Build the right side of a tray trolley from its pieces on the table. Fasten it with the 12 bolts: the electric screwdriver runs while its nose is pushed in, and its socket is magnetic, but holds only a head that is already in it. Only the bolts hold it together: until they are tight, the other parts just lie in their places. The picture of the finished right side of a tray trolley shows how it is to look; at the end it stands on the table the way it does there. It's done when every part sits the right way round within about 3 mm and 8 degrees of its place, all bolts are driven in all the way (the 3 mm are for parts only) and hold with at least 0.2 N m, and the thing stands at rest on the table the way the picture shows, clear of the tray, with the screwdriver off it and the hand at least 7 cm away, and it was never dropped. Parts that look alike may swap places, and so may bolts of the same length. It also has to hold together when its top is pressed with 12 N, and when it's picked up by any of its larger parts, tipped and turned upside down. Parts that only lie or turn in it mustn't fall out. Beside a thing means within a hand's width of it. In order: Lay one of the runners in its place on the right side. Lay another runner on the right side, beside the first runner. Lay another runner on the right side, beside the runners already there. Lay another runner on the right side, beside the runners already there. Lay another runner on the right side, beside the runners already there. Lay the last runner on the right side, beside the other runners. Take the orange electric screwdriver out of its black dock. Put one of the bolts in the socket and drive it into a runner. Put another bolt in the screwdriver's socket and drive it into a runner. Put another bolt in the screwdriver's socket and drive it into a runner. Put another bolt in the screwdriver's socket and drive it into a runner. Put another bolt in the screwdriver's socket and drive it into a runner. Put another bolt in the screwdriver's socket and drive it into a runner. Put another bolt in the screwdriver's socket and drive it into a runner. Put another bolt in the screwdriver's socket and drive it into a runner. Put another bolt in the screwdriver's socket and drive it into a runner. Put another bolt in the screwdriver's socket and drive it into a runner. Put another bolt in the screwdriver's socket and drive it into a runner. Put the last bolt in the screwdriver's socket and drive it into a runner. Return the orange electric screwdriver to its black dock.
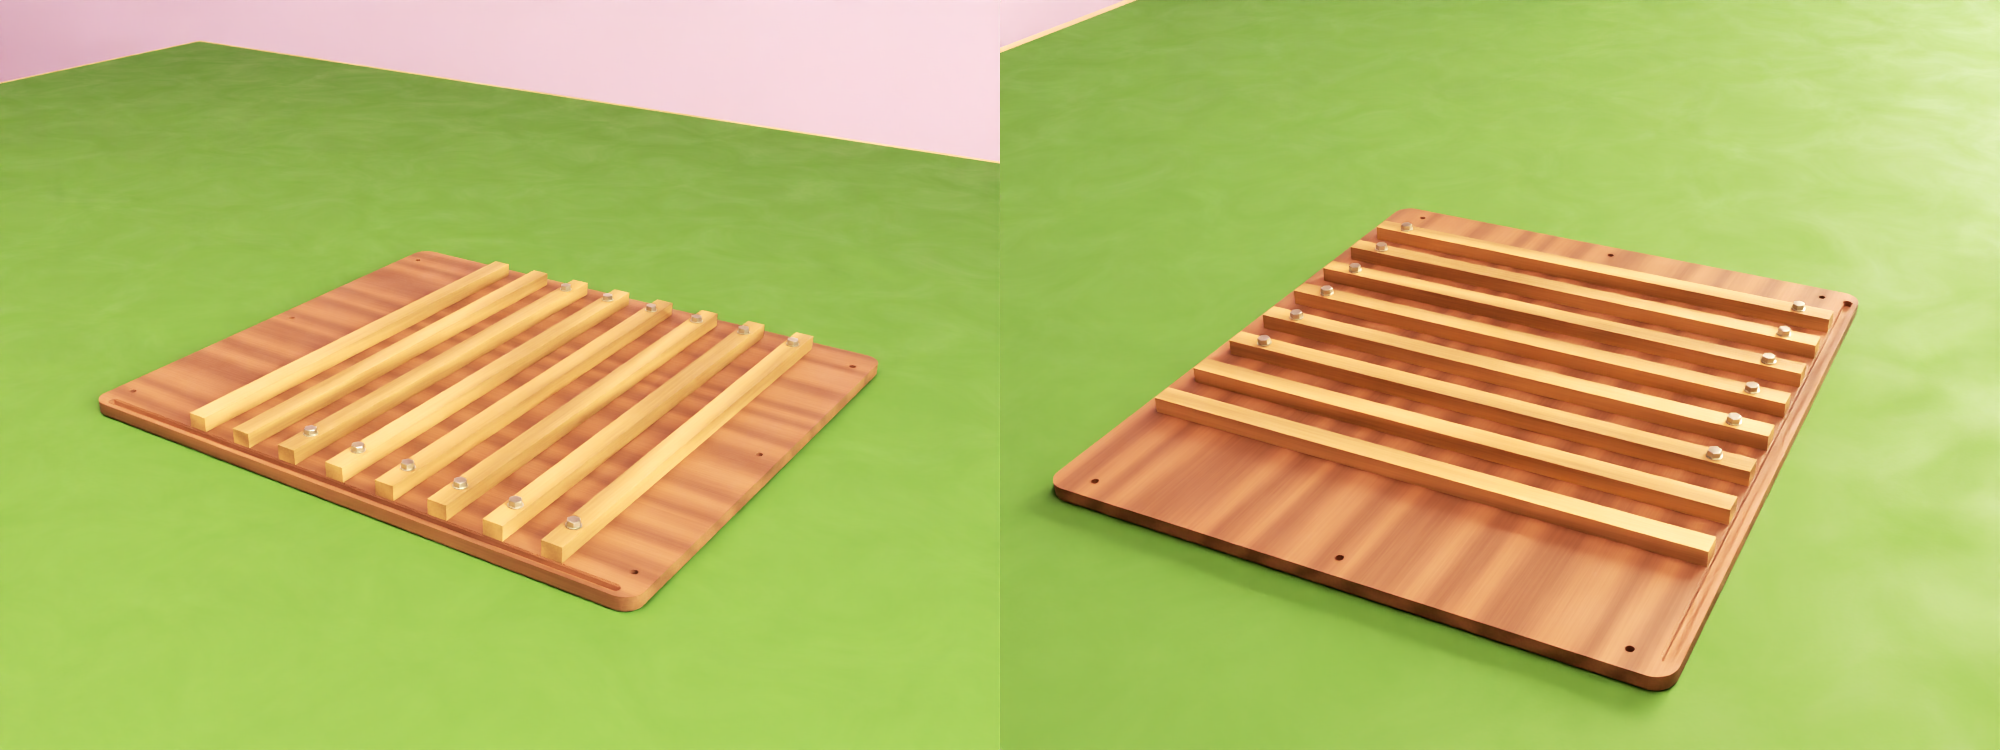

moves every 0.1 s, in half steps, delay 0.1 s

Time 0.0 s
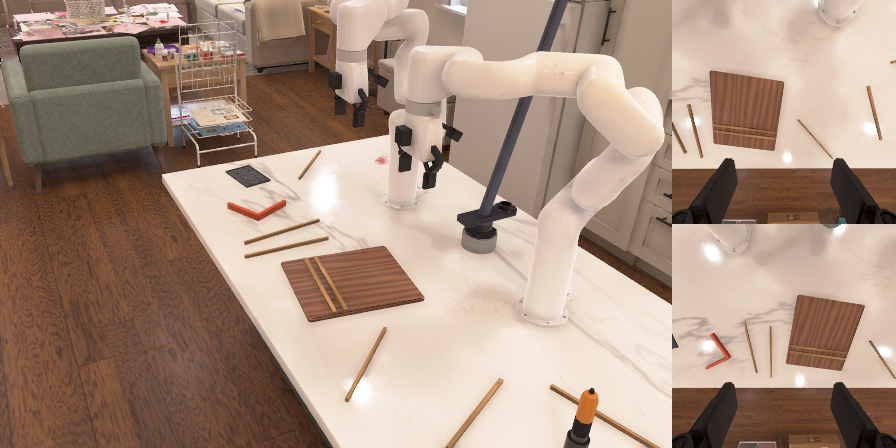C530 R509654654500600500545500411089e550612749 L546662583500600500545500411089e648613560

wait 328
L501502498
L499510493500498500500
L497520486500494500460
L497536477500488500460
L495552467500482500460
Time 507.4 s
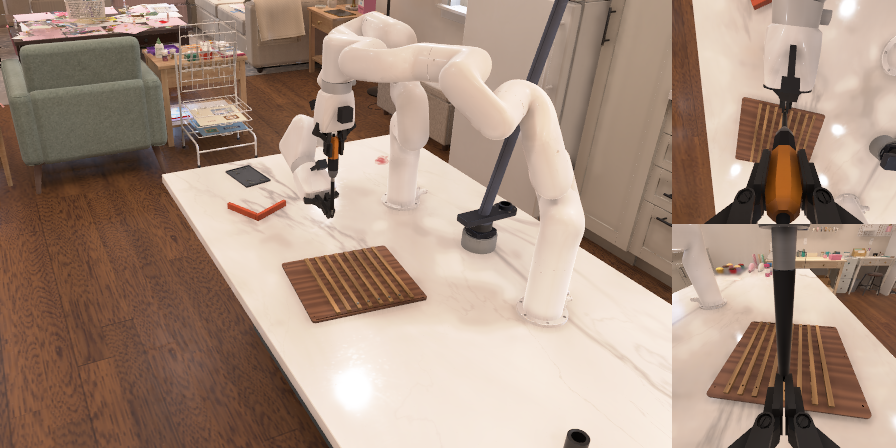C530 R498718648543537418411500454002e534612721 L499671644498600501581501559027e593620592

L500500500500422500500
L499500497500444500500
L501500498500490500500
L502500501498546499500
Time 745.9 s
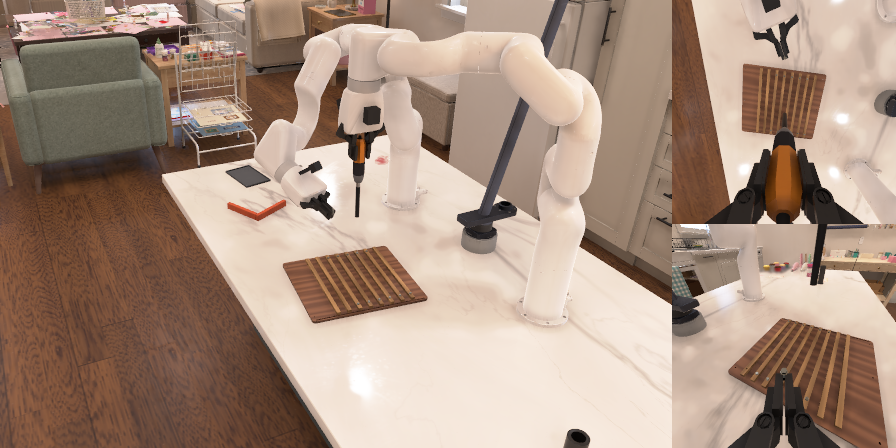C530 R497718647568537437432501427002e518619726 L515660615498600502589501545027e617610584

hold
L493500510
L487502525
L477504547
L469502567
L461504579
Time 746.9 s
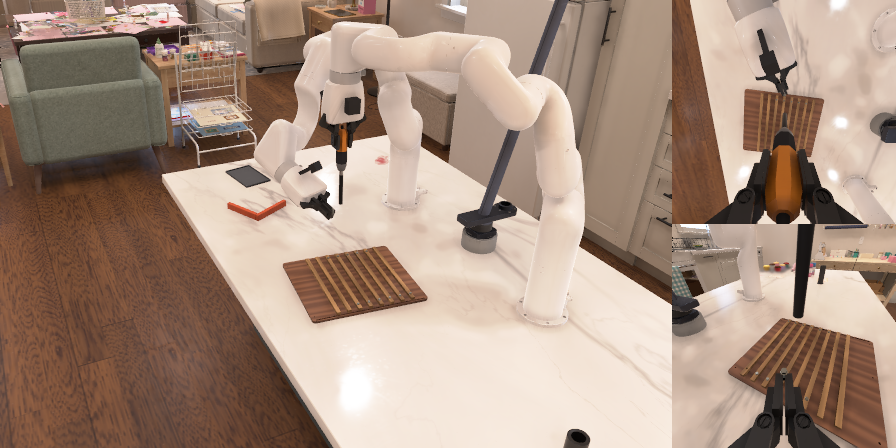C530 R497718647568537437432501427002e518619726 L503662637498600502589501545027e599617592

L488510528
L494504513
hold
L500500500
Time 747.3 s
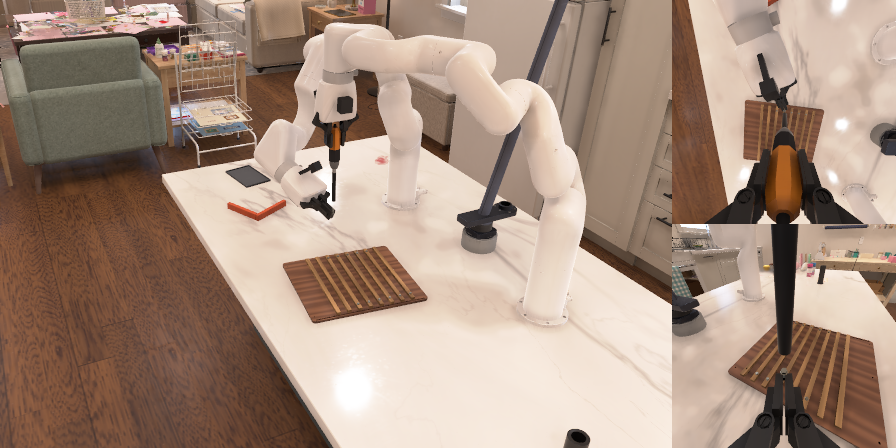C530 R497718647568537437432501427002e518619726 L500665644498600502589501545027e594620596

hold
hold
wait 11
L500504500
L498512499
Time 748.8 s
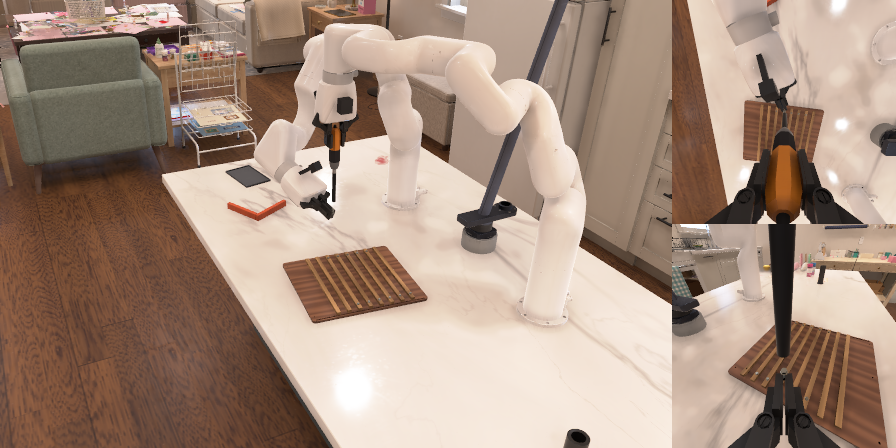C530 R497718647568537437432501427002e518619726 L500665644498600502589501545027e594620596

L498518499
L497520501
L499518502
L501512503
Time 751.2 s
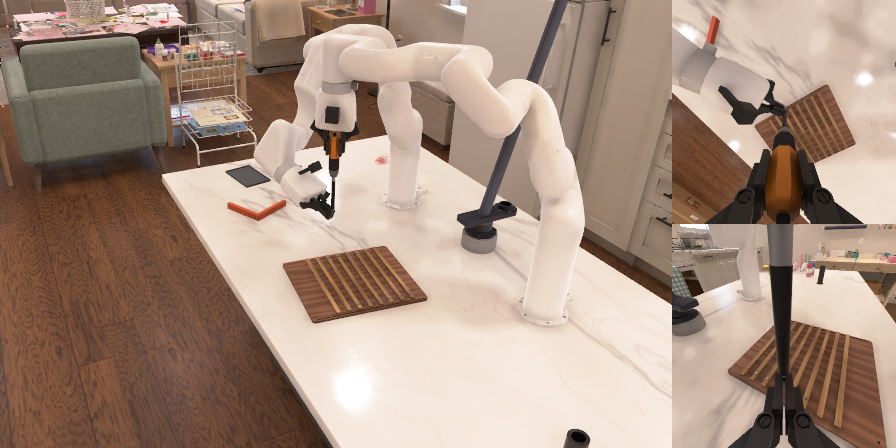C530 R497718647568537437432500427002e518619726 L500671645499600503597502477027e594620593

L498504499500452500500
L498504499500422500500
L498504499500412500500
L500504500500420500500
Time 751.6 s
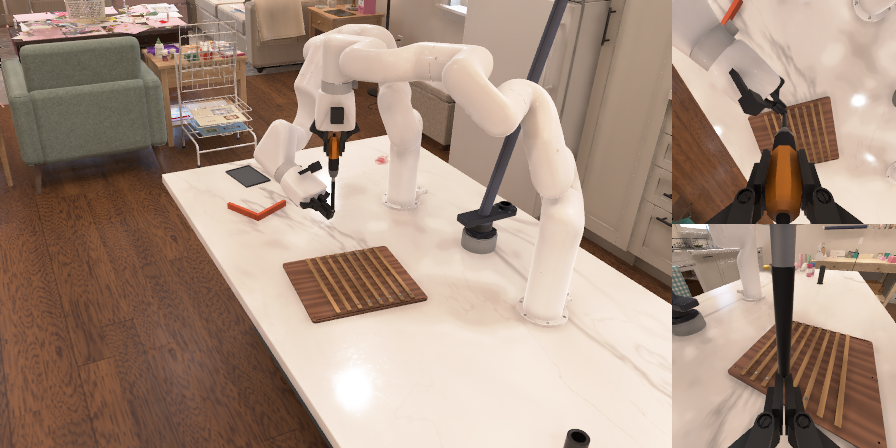C530 R497718647568537437432500427002e518619726 L499671645498600503597501525027e594620594

L502506501500450500500
hold
hold
L499502502
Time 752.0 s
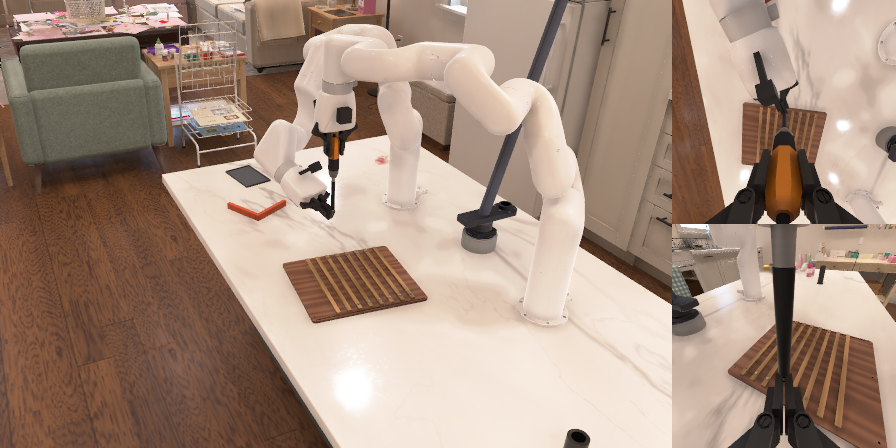C530 R497718647568537437432500427002e518619726 L499671645497600502589501545027e595619594

hold
L500504500500500500500
hold
hold
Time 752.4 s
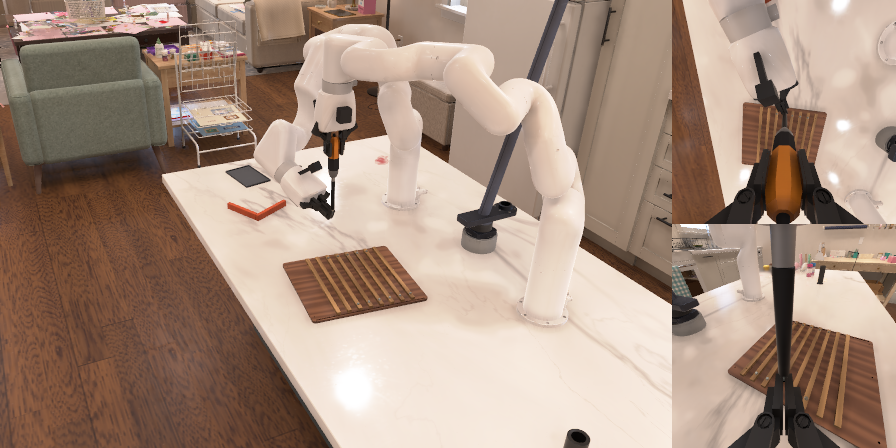C530 R497718647568537437432500427002e518619726 L499671645497600502589501545027e595620595

L500504500
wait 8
L500500500
L500498500
L500494500
L500492500
L499490497
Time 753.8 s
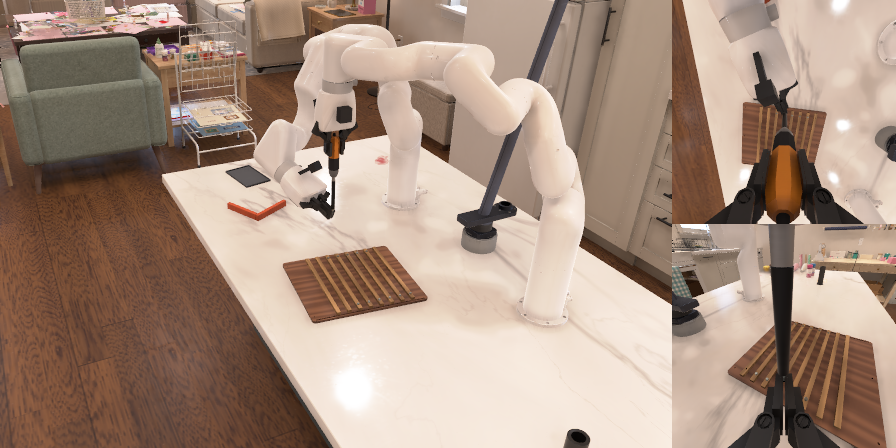C530 R497718647568537437432500427002e518619726 L500670645498600502589501545027e595620595

hold
hold
hold
hold
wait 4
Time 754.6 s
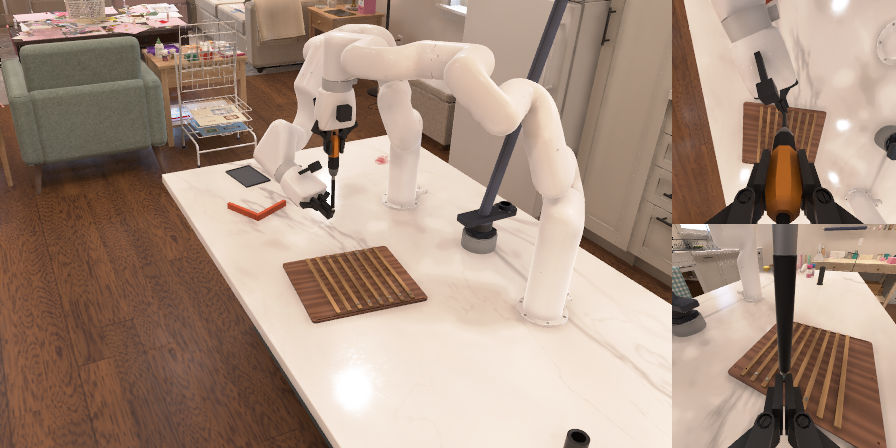C530 R497718647568537437432500427002e518619726 L499669644498600502589501545027e595620595

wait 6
L499500502
hold
L499502502
L500502500
L502504501
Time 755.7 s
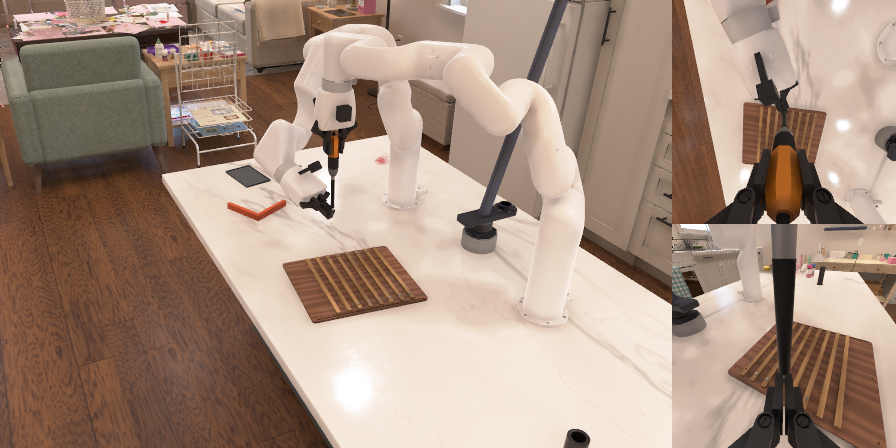C530 R497718647568537437432500427002e518619726 L499670645497600502589501545027e595620595

L503504499
L500502500500480500500
L500502500500450500500
L500502500500424500500
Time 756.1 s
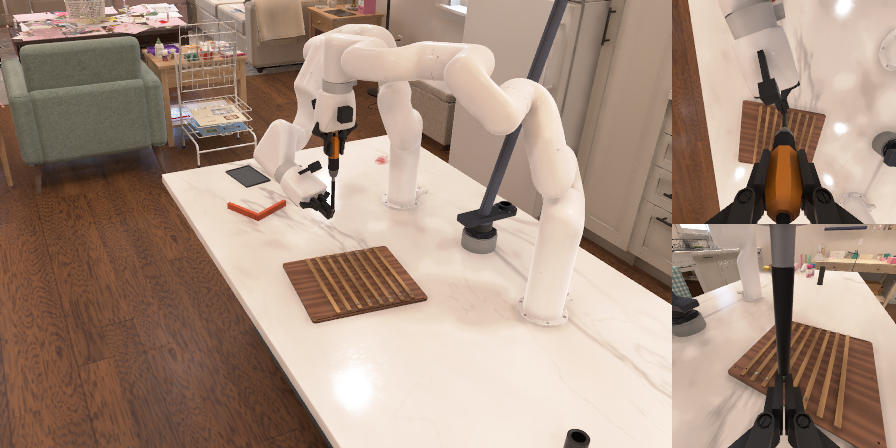C530 R497718647568537437432500427002e518619726 L499670645497600502584501555027e595620595

L500500500500412500500
L499500502500424500500
L499500502500448500500
L500502500500498500500
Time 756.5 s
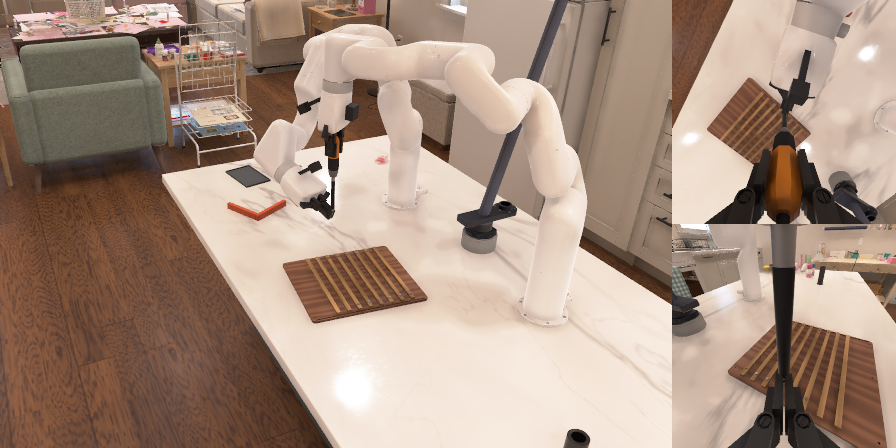C530 R497718647568537437432500427002e518619726 L499671645497600500538502593027e595620596

L500502500500552500500
L500502500500588500500
L500502500500606500500
L501502498500612500500e496502498
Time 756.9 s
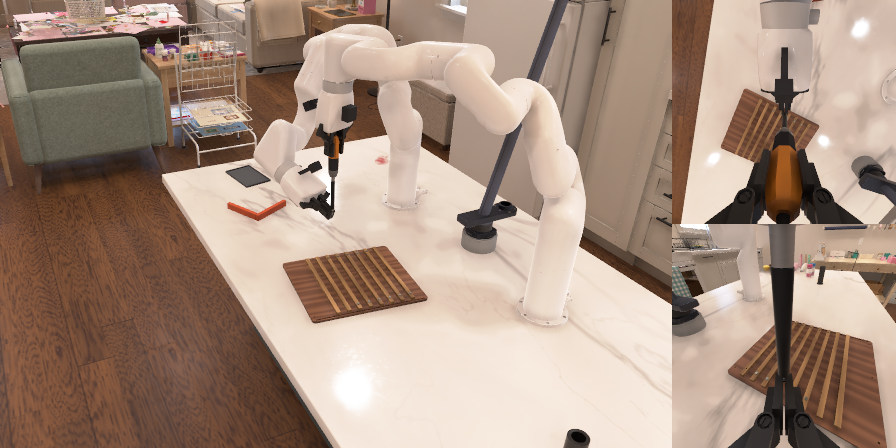C530 R497718647568537437432500427002e518619726 L499671645497600501575502567027e595620595

L501502498500616500500
L500502500500606500500
L500502500500596500500
L500502500500554500500
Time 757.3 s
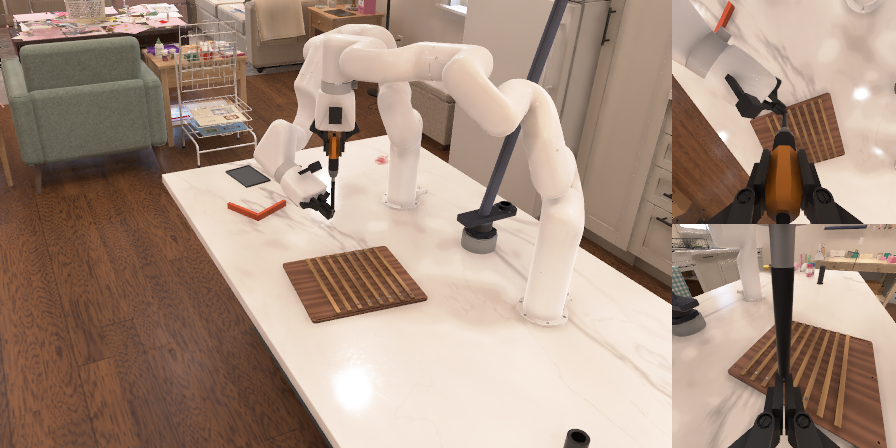C530 R497718647568537437432500427002e518619726 L499671645499600503600501491027e594620594

L500502500500506500500
L500502500498458499500
L500502500498424499500
L500502500500414500500
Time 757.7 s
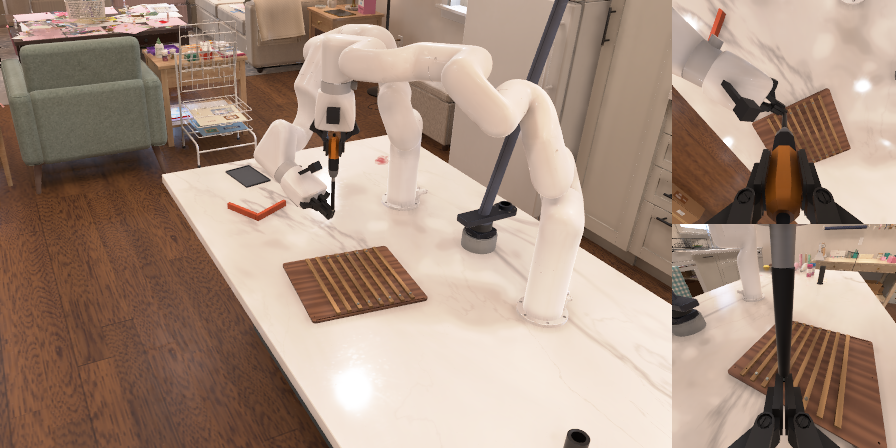C530 R497718647568537437432500427002e518619726 L499671645499600503600501497027e594620594

L500502500500418500500
L500502500500444500500
L502500501
L500500500500496500500
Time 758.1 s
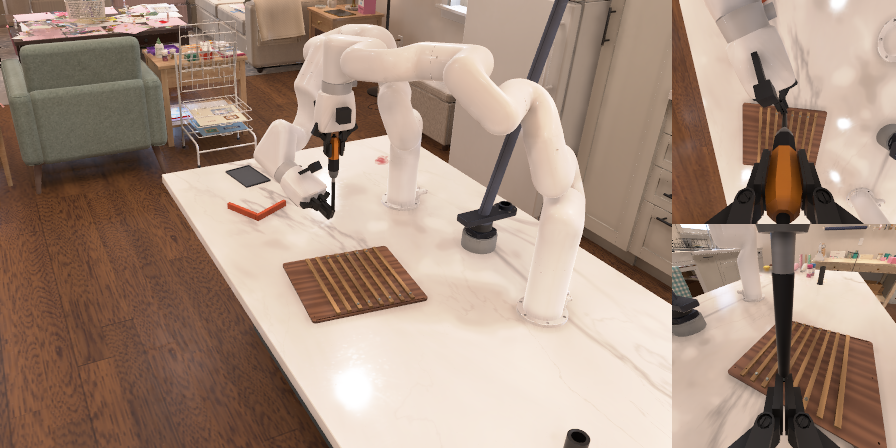C530 R497718647568537437432500427002e518619726 L499671645498600502589501545027e595620595

L500498500
L500498500500500500500
hold
hold
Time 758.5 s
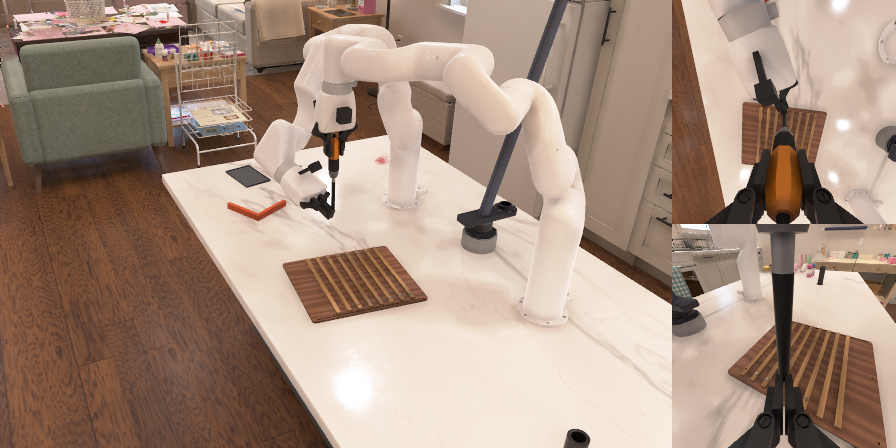C530 R497718647568537437432500427002e518619726 L499671645498600502589501545027e595620595

hold
hold
hold
hold
hold
hold
hold
hold
L500498500
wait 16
R500500500500500500514
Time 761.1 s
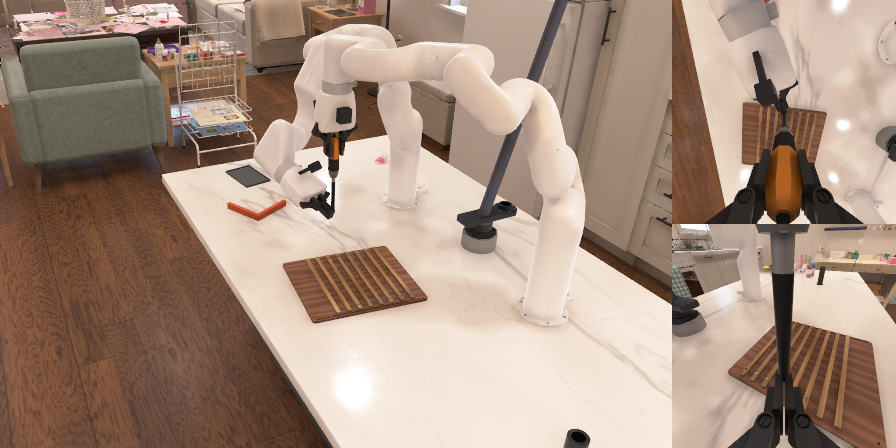C530 R497718647568537437432500427002e518619726 L499671645498600502589501545027e595620595

R500500500500500500505
hold
hold
hold
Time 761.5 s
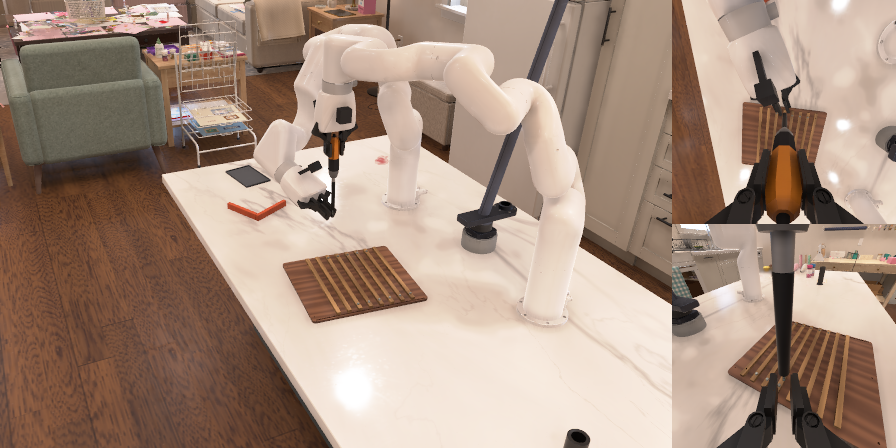C530 R497718647568537437432500427011e518619726 L499671645498600502589501545027e595620595

hold
R499500502
R492500509 L500498500
R481500518 L500496500
R468500530 L500494500
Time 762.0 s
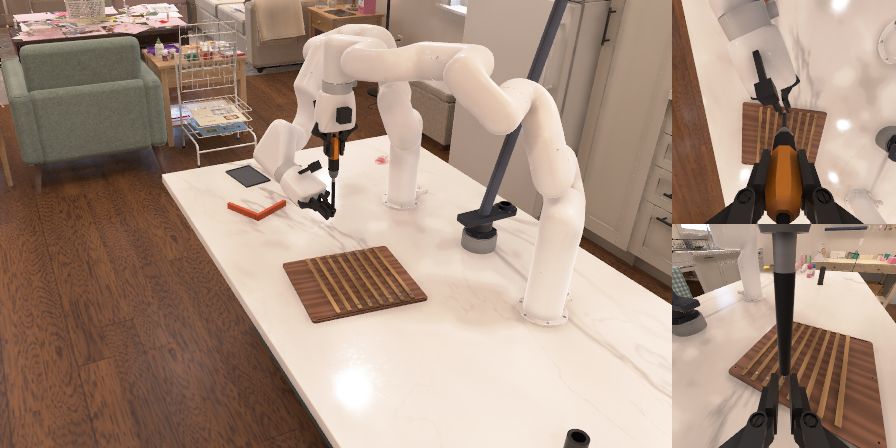C530 R496718648568537437432500427011e517619726 L499671645498600502589501545027e595620595

R457500538 L502492501
R450494550 L511496500
R454484556500498500511 L522498501
R465470561 L540506502
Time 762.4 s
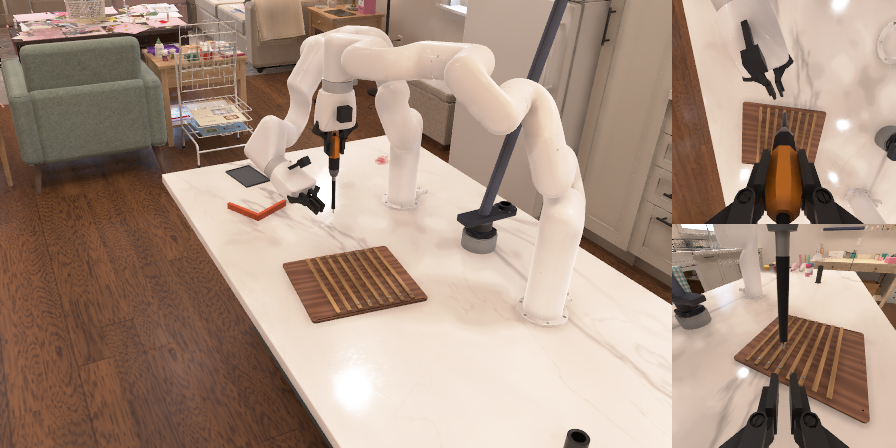C530 R488717655568537437432500427011e515621729 L500670645498600502589501545027e595619595

R480456561 L556516501
R498440554 L571526502
R508426556500500500500 L584532502
R518422554 L583538504
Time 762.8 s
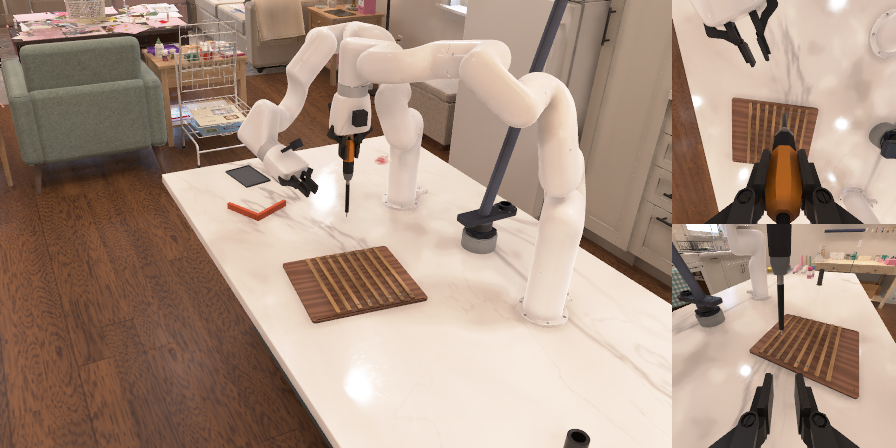C530 R484706670568537437432500427022e523616731 L514675645498600502589501545027e610612590

R520426550 L574542501
R518436545 L557550499
R516444538 L543552501
R511462529 L524548500
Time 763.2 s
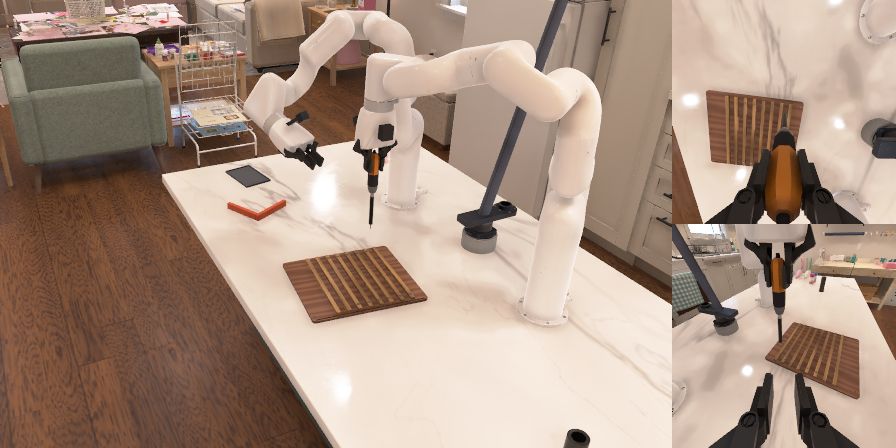C530 R487693679567538437432500427022e532612730 L527683645497600502589501545027e618610587

R507476518 L512542498
R502488510 L504532500
R501494503 L500522500
L498510499
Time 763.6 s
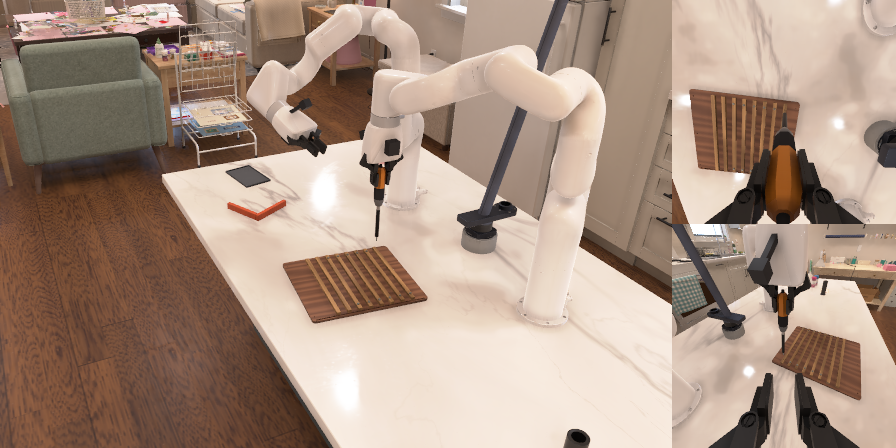C530 R489687684568537437432500427022e536611729 L531693645498600502589501545027e620610587

hold
hold
hold
hold
hold
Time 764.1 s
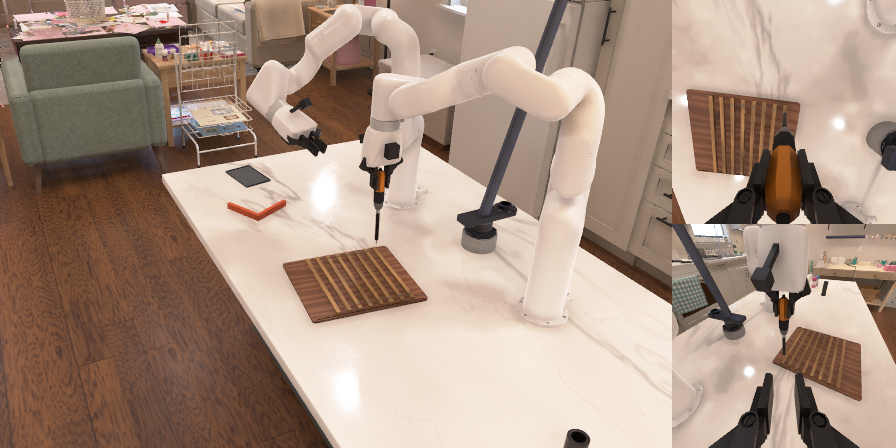C530 R489686684568537437432500427022e536611729 L531694645498600502589501545027e619610587

hold
hold
hold
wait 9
L500500500
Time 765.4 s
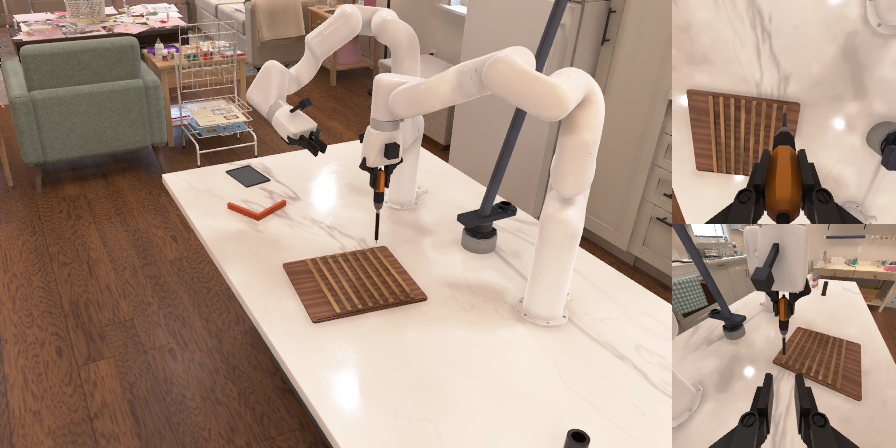C530 R489686684568537437432500427022e536611729 L531694645498600502589501545027e619610587

L499504502
L499510502
L502516501
L502518501
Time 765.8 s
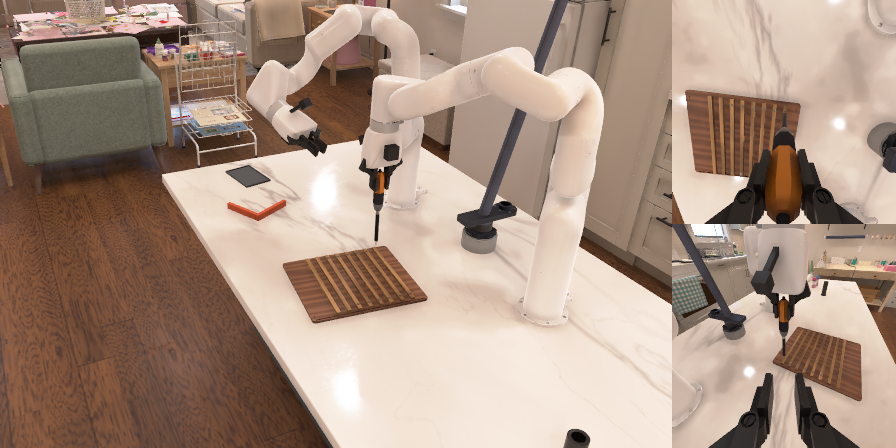C530 R489686684568537437432500427022e536611729 L530696646498600502589501545027e619610587

L502516501
L500510500
L500508500
L501506498
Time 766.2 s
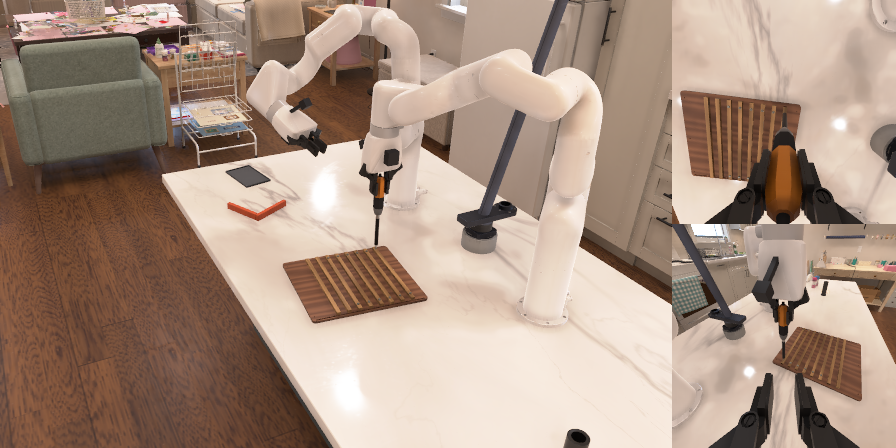C530 R489686684568537437432500427022e536611729 L531699646498600502589501545027e618610588

L501506498
L501506498
hold
hold
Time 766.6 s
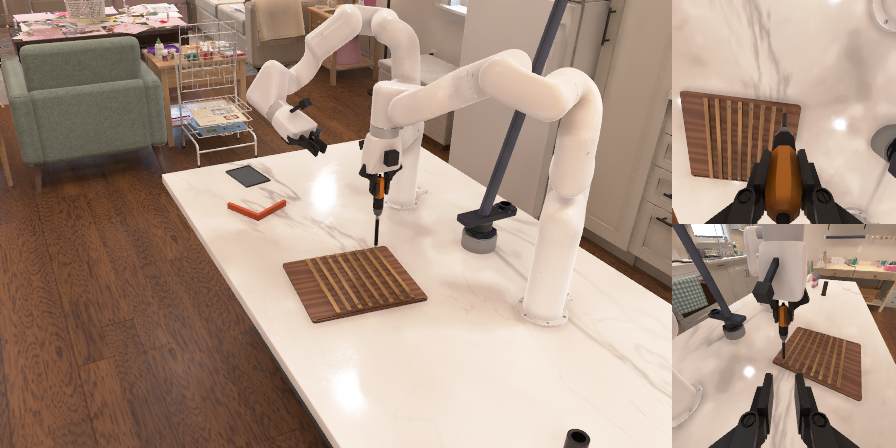C530 R489686684568537437432500427022e536611729 L531699646498600502589501545027e618610588

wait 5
L501504498
L501500498
L502496496
hold
L500498500
L500502500
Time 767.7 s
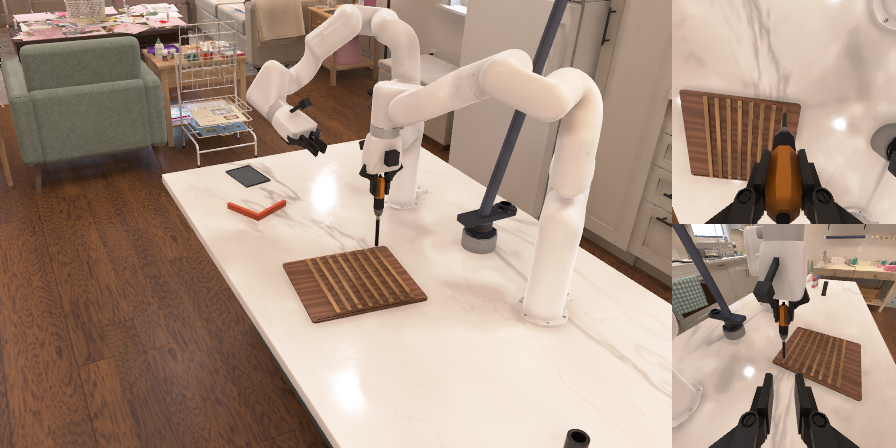C530 R489686684568537437432500427022e536611729 L531699645498600502589501545027e618610587

L500504500
L500504500
L500502500
hold
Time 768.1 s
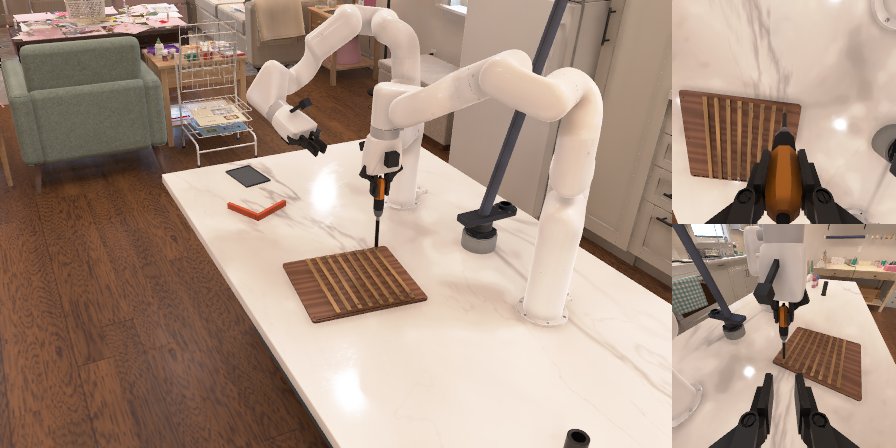C530 R489686684568537437432500427022e536611729 L531700645498600502589501545027e618610587

hold
hold
hold
hold
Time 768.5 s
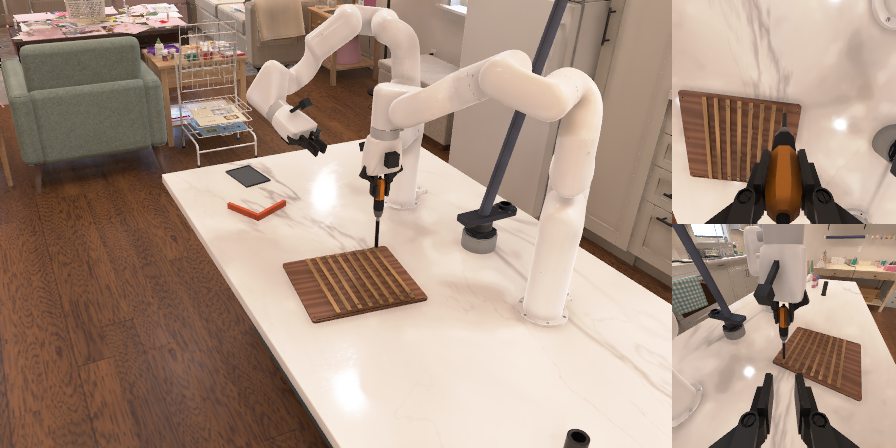C530 R489686684568537437432500427022e536611729 L531700645498600502589501545027e618610587

hold
hold
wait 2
L500500500
L500504500
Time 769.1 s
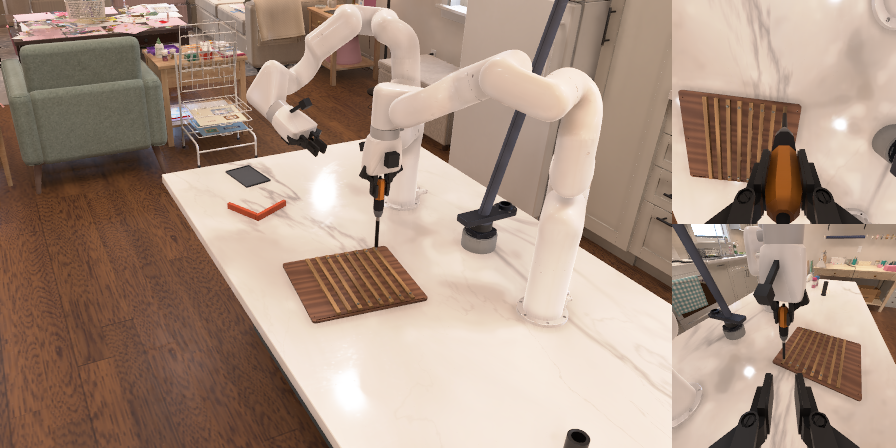C530 R489686684568537437432500427022e536611729 L531700645498600502589501545027e618610587

L501508498
L501508498
L503506497
L504510495
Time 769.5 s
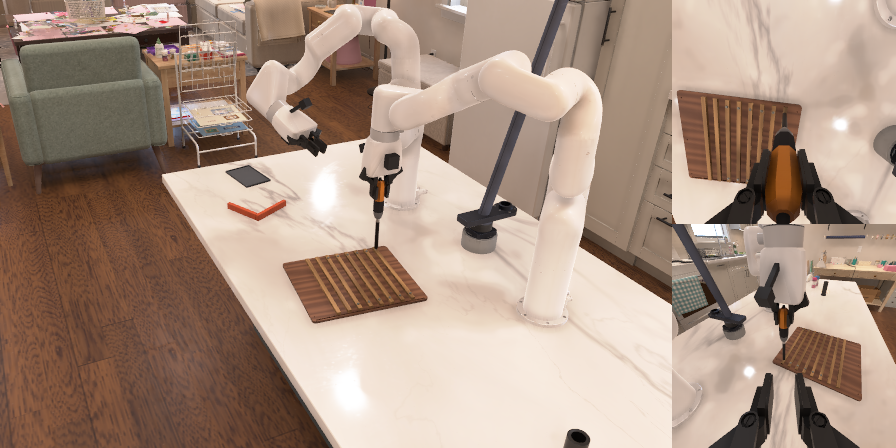C530 R489686684568537437432500427022e536611729 L531701645497600502589501545027e618610587

L506514496
L506516496
L505516498
L505516498
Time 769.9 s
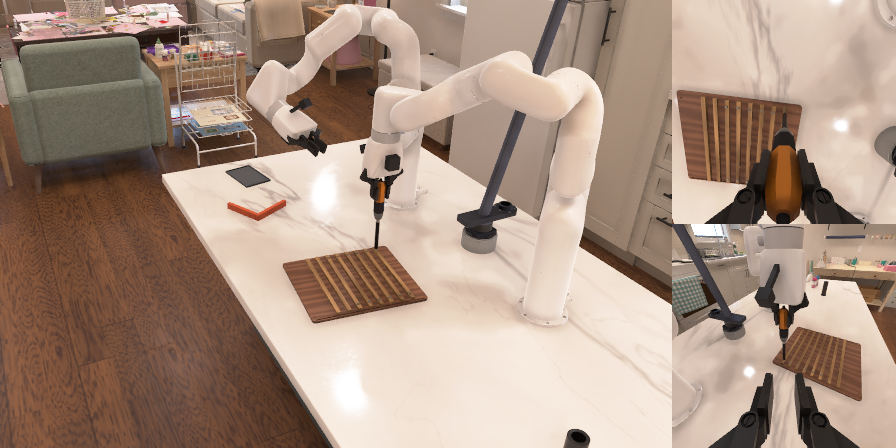C530 R489686684568537437432500427022e536611729 L531702645497600503589502545027e619610587

hold
hold
hold
hold
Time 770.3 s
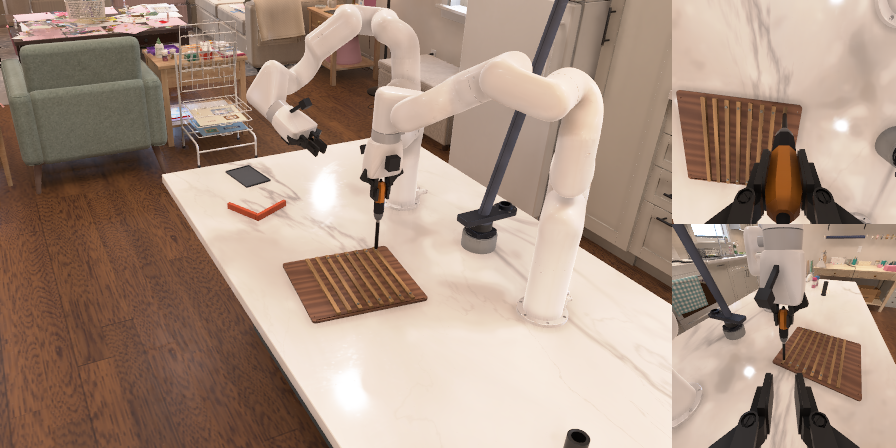C530 R489686684568537437432500427022e536611729 L531702645497600503589502545027e619610587

hold
hold
hold
hold
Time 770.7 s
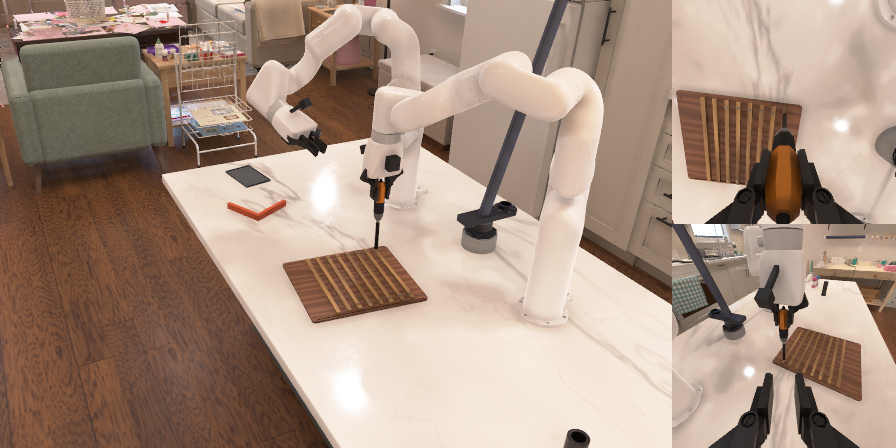C530 R489686684568537437432500427022e536611729 L531702645496600503589502545027e619610587

hold
hold
L505514498
hold
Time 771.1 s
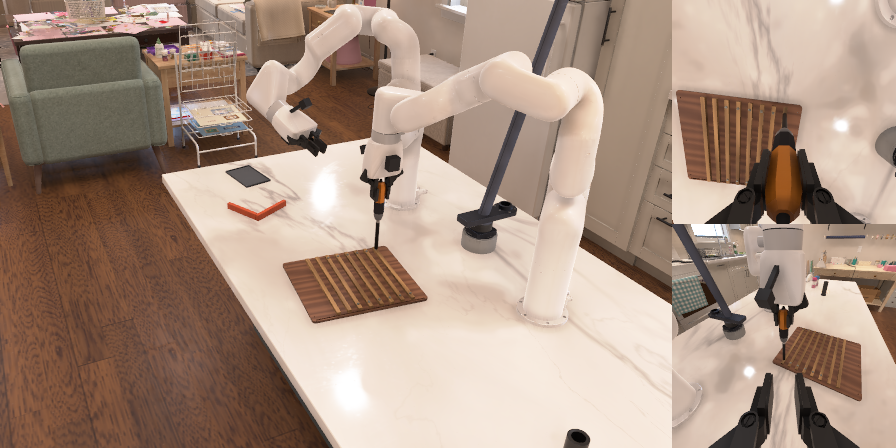C530 R489686684568537437432500427022e536611729 L531702645496600503589502545027e619610587

L505516498
hold
hold
hold
